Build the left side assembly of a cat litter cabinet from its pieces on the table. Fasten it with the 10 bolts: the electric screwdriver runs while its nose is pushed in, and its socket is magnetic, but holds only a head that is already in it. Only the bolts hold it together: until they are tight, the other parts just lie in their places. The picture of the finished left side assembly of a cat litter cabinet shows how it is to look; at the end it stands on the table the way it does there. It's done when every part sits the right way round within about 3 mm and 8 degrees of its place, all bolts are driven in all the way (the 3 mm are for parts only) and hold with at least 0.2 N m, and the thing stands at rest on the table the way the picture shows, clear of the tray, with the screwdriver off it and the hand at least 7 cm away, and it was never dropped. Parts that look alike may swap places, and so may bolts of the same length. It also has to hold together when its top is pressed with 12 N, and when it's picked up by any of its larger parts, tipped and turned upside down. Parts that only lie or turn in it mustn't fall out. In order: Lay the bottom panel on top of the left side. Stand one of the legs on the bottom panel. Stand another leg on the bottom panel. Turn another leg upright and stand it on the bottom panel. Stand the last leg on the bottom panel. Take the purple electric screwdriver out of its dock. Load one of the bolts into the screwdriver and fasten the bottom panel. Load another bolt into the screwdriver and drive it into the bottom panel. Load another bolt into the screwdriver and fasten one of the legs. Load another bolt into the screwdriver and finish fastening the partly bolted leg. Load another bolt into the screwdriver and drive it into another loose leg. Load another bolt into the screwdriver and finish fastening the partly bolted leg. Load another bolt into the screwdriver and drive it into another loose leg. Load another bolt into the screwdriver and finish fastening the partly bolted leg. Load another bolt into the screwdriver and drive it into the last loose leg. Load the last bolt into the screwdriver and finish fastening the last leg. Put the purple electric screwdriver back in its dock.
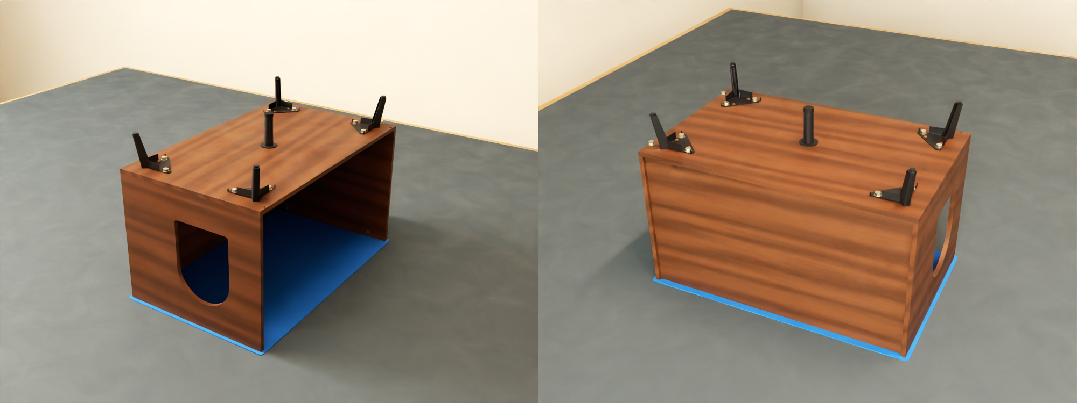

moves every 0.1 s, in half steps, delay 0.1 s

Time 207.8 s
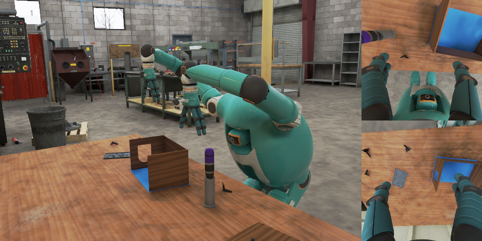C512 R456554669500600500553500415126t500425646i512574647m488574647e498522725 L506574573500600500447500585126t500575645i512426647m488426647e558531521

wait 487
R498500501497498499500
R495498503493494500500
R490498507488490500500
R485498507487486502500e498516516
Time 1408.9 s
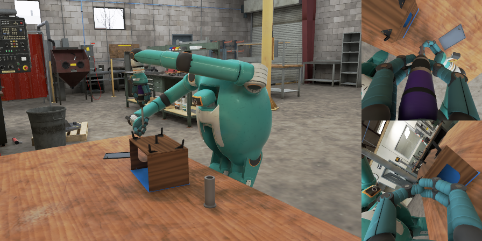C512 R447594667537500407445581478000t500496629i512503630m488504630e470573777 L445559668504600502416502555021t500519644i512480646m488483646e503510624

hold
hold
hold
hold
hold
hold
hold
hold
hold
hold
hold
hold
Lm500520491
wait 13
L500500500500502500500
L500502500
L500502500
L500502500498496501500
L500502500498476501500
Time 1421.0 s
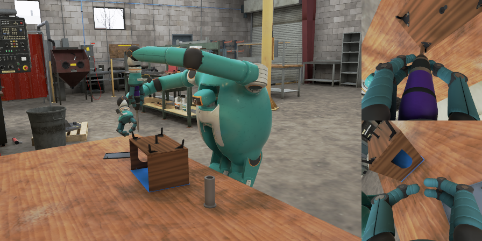C512 R422605680519568429409539512008t500487629i512512630m488512630e459548777 L443558632497600503469502405021t500519644i512480646m488483646e510506595

R426532510569484548500 L500518500
R426532507573480546500
R427534505574478540500
R428538504572478534500
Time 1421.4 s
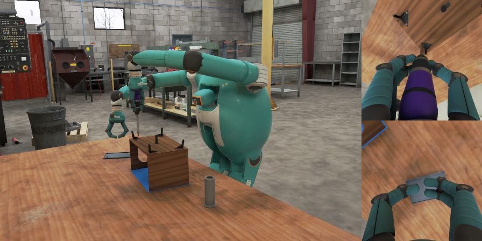C512 R405612683497596473400499509008t500487629i512512630m488512630e449542763 L443562632497600503469502405021t500519644i512480646m488483646e510508594

R440550503565480527500
R454560503554484520500
R473566503535490513500
R487566502519494507500
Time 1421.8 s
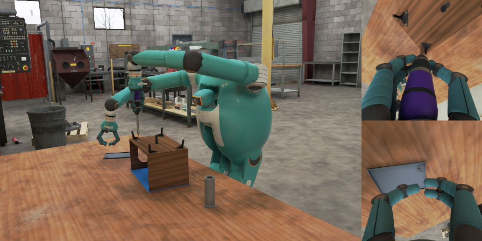C512 R392623685480597514402481491008t500487629i512512630m488512630e442545740 L443562632497600503469502405021t500519644i512480646m488483646e510508594

R497558502508496502500
R500542500
R502522499
hold
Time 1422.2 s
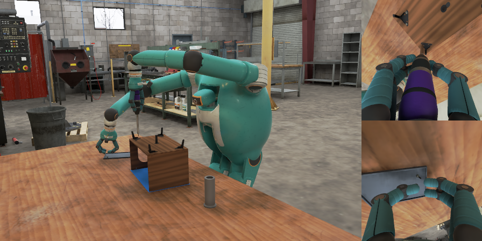C512 R391633685478596519403480488008t500487629i512512630m488512630e442551733 L443561632497600503469502405021t500519644i512480646m488483646e510508594

hold
hold
hold
hold
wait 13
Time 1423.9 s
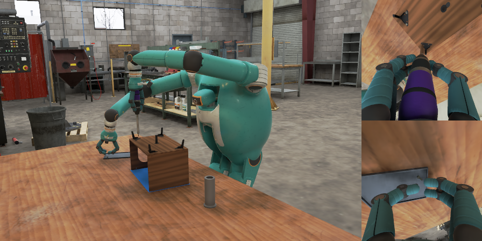C512 R391633685478596519403480488008t500487629i512512630m488512630e442552733 L443562632497600503469502405021t500519644i512480646m488483646e510508594

hold
hold
hold
hold
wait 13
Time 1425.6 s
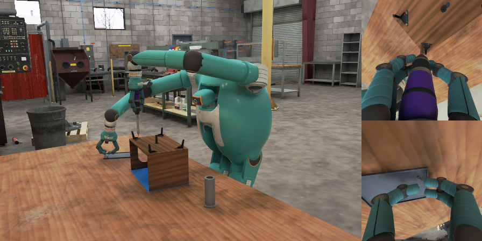C512 R391633685478596519403480488008t500487629i512512630m488512630e442552733 L443562632497600503469502405021t500519644i512480646m488483646e510508594

hold
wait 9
R499506503 L502500499
R499514503500498500500 L503504498
R499518503 L505508497m500521491
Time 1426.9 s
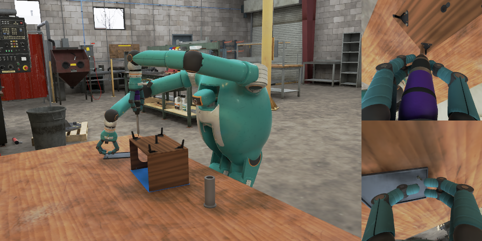C512 R391634686478596519403480488008t500487629i512512630m488512630e442552733 L443562632497600503469502405021t500519644i512480646m488483646e510508594

R499516503 L503508498
R500514500 L502506499
R502512499
R502510499 L501500502
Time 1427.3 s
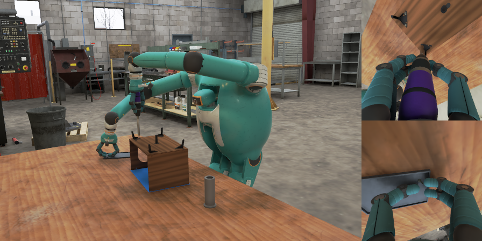C512 R391638686478596519403480487007t500487629i512512630m488512630e443554732 L444564632497600503469502405021t500519644i512480646m488483646e510509593

Ri500500501
hold
hold
Rt500499502
hold
hold
Rt500498502i500501501
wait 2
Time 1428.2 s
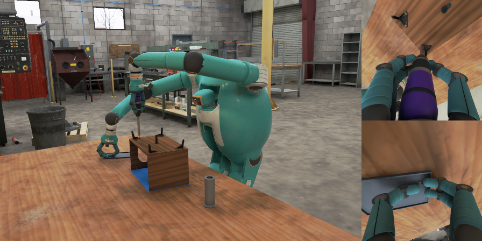C512 R391638686478596519403480487006t500488629i512511630m488512630e443554732 L444564632497600503469502405021t500519644i512480646m488483646e510510593

Rt500498503i500501502
Rt500497503
hold
Ri500502501 L497500499
Rt500497503 L497502499
L500504500i500525490
L500504500
L500504500
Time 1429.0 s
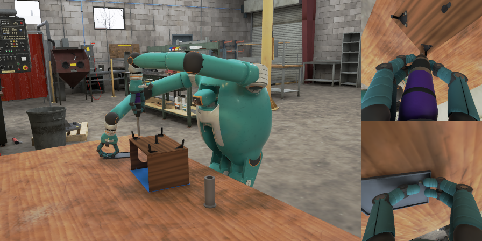C512 R391638686478596519403480487006t500488629i512511631m488512630e443554732 L444565632497600503469502405021t500519644i512480646m488483646e510510593

Rt500496503i500502501 L498504501
hold
hold
L499498498
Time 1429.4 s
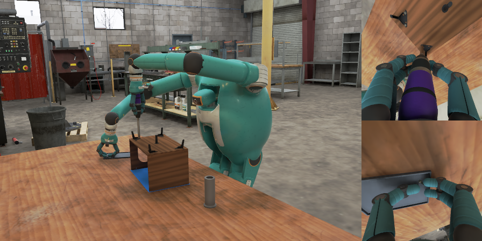C512 R391638686478596519403480487006t500488629i512511631m488512630e443554732 L444566632497600503469502405021t500519644i512480646m488483646e510510593

Ri500503501
Rt500496503
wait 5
Rt500495503
hold
hold
hold
L500500500
L501502502
L498502501
L497500499500508500500
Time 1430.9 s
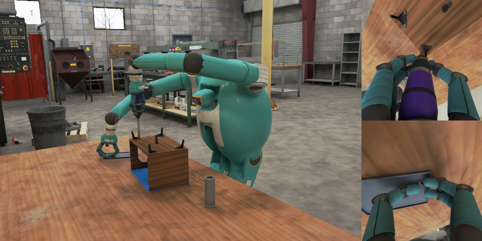C512 R391638686478596519403480487007t500488629i512511630m488512630e443554732 L444566632497600503469502405021t500519644i512480646m488483646e510511592

Rt500495504 L498500501500528500500
L498500501500532500500
L500500500500500500500
L502500499500464500500
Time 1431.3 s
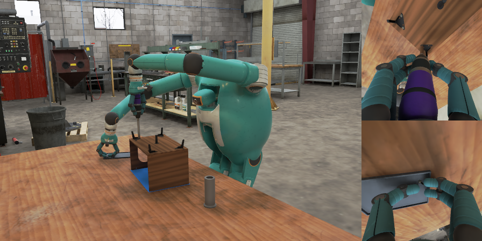C512 R391638686478596519403480487007t500487629i512511630m488512630e443554732 L444566632498600503455502411021t500519644i512480646m488483646e510511593

Ri500502502 L500500500500446500500
L498500501500456500500
L498500501500498500500
L497500499500538500500
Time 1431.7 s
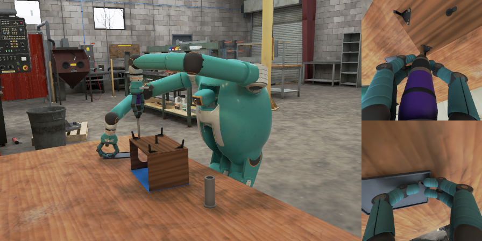C512 R391638686478596519403480487007t500487630i512511631m488512630e443554732 L444566632497600502483502401021t500519644i512480646m488483646e510510593

L497500499500554500500
L498500501501544502500
L500502500501502502500i500525489
L500502500500470500500
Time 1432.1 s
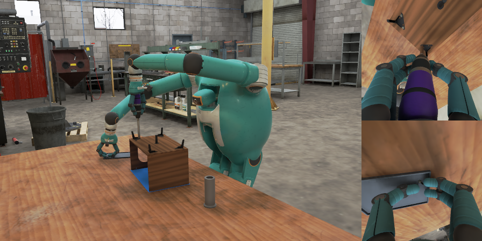C512 R391638686478596518403480487007t500487630i512511631m488512630e443554732 L444566632498600503455502411021t500519644i512480646m488483646e510511593

L498502501500472500500
Ri500503501
hold
hold
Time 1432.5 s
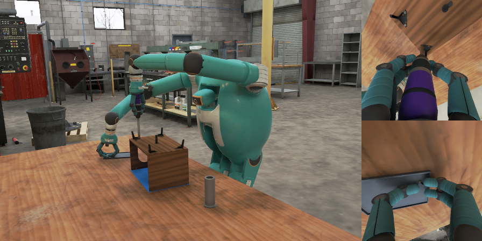C512 R391638686478596518403480487007t500487630i512511631m488512630e443554732 L444566632497600503469502405021t500519644i512480646m488483646e510511593

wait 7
Rt500495503i500503501 L500506500
L500508500
L498508501
L497508499
L497510499
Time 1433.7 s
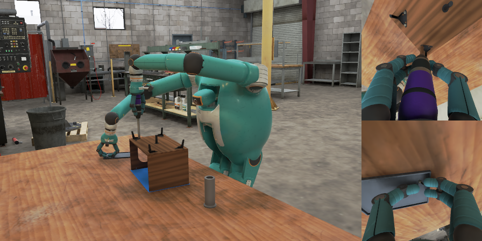C512 R391638686478596519403480487007t500487630i512512631m488512630e443554732 L444567632497600503469502405021t500519644i512480646m488483646e510511593

hold
L500508500
hold
hold
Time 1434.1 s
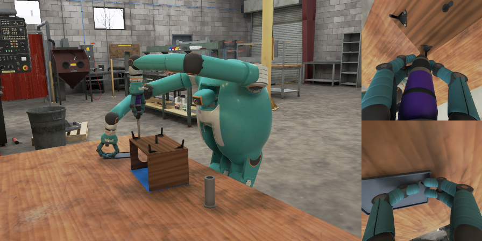C512 R391638686478596519403480487007t500487629i512512631m488512630e443554732 L444567632497600503469502405021t500519644i512480646m488483646e510511593

hold
Ri500502501 L497508499
L497510499
Rt500498501i500501500
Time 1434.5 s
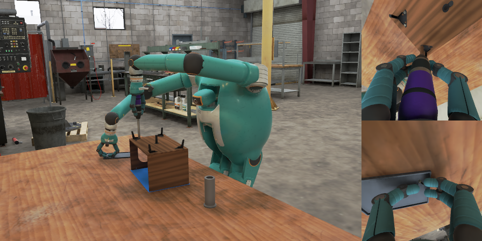C512 R391638686478596519403480487007t500487629i512512631m488512630e443554732 L444567632497600503469501405021t500519644i512480646m488483646e510511592

Rt500501499i500498499m500498499
Rt500504498i500497499m500497499
Rt500504498i500496498m500496498 L500510500
hold
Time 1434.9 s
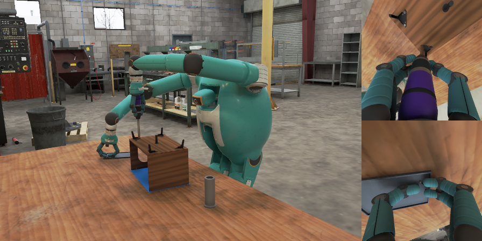C512 R391638686478596519403480487004t500489628i512510630m488510630e443554732 L444567632497600503469502405021t500519644i512480646m488483646e510511593

Rt500503499i500497499m500497499
R497502499t500502500
L498512501
R500500500t500502500i500498500m500499500
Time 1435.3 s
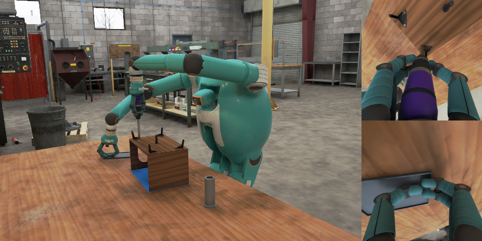C512 R391638686478596519403480487000t500492627i512507629m488507628e443554732 L444567632497600503469501405021t500519644i512480646m488483646e510511592

Rm500499500 L499510498
Rt500502499i500497499m500499500
Rt500502499m500498500
Rt500503499i500496499
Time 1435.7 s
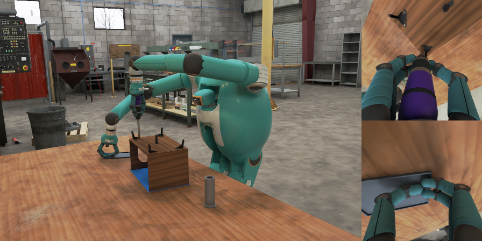C512 R391638686478596519403480487000t500493628i512507629m488506628e443554732 L444568632497600503469502405020t500519644i512480646m488483646e510511592

hold
L498510501
Rm500499500
R498504501i500495498 L500512500
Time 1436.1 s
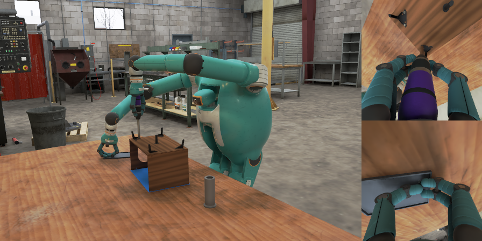C512 R391638686478596519403480487000t500493628i512507630m488505628e443554732 L444568632497600503469502405021t500519644i512480646m488483646e510511592

hold
R500504500t500504498
hold
hold
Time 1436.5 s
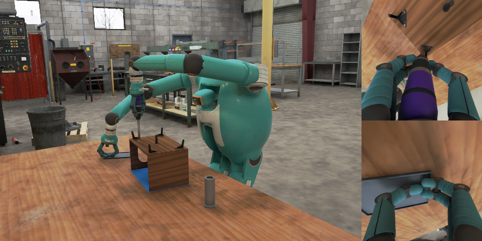C512 R391638686478596519403480487000t500493628i512507630m488504629e443554732 L444568632497600503469501405020t500519644i512480646m488483646e510511592

R500500500 L497512499
R497494499
R496484501m500499500
R496478501i500494497
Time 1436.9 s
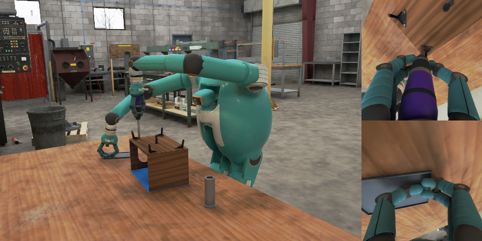C512 R391638686478596519403480487000t500494628i512508631m488504629e443554732 L444568632497600503469502405020t500519644i512480646m488483646e510512592

R497480499i500497499m500498500 L500510500
R500490500
hold
Rt500503499m500498499
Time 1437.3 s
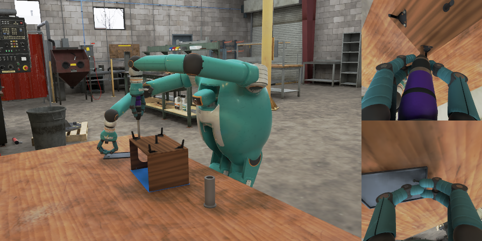C512 R390634686478596519403480487000t500495627i512504629m488504629e442552733 L444568632497600503469502405020t500519644i512480646m488483646e510512592

L500512500
hold
hold
Ri500497499
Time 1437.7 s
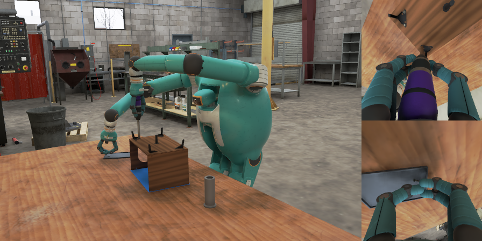C512 R390634686478596519403480487000t500496628i512504629m488504629e442552733 L444568632497600503469501405020t500519644i512480646m488483646e510512592

hold
hold
hold
hold
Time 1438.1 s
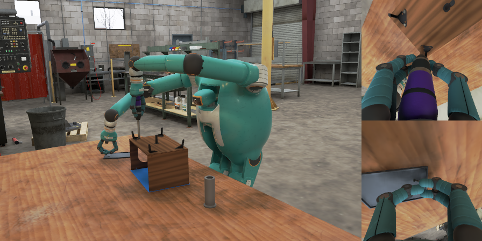C512 R390634686478596519403480487000t500495628i512504630m488504629e442552733 L444568632497600503469501405021t500519644i512480646m488483646e510512592

Rm500497499
hold
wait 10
L497506499
L497498499
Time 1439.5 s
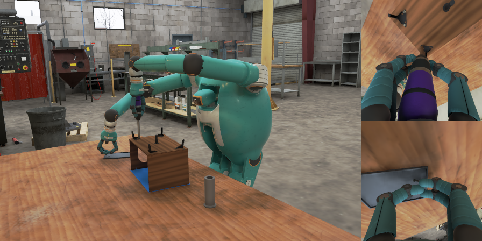C512 R390634686478596519403480487000t500495628i512503630m488503629e442552733 L444568632497600503469502405021t500519644i512480646m488483646e510512592

L498488501
L500478500
L499462498
L499440498m500521490
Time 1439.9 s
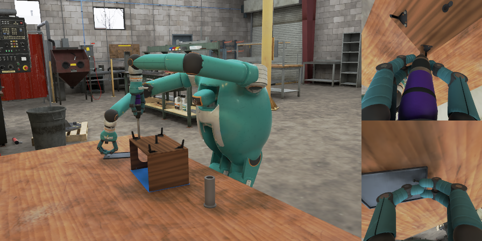C512 R390634686478596519403480487000t500495628i512503630m488503629e442552733 L444565632497600503469502405021t500519644i512480646m488483646e510511593

L499434503
L502444511
L502460525
R500502500 L498478549
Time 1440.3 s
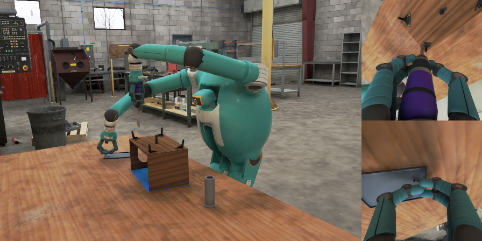C512 R390633686478596519403480487000t500495628i512503630m488503629e442552733 L444553633497600503469502405021t500519644i512480646m488483646e511504595

L498492570
L498498589
L498498597
L500500595
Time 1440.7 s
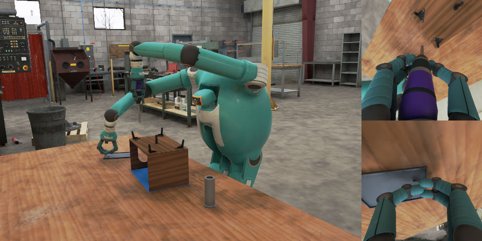C512 R390634686478596519403480487000t500495628i512503630m488503629e442552733 L444551649497600503469502405021t500519644i512480646m488483646e508502605

L501502585
L499508568
L497516547
L498524523
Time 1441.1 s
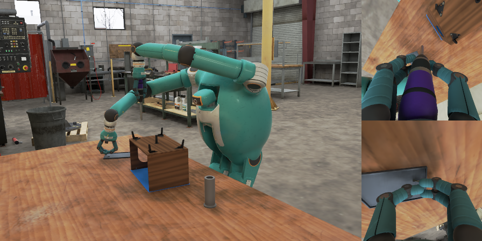C512 R390633686478596519403480487000t500495628i512503630m488503629e442552733 L443552666497600503469502405021t500519644i512480646m488483646e505503620

L500526507
hold
L500504500
hold
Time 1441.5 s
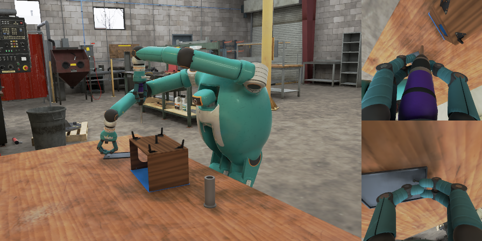C512 R390634686478596519403480487000t500495628i512503630m488503629e442552733 L443556668497600503469502405021t500519644i512480646m488483646e505505622

hold
hold
hold
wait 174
R500486500t500502499i500499499m500499499
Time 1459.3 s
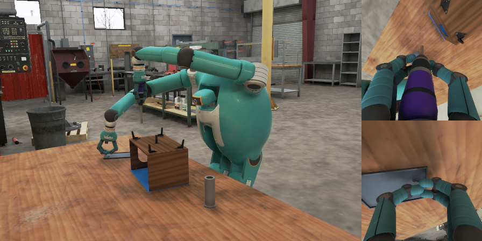C512 R390634686478596519403480487000t500495628i512503630m488503629e442552733 L443556668497600503469502405021t500519644i512480646m488483646e505505622

R502468499t500497500i500503500m500503500
R501450502498492497500t500493501i500507501m500507501
R503440505493482490500t500493502i500507501m500507502
R503454508490472485500t500495501m500505501
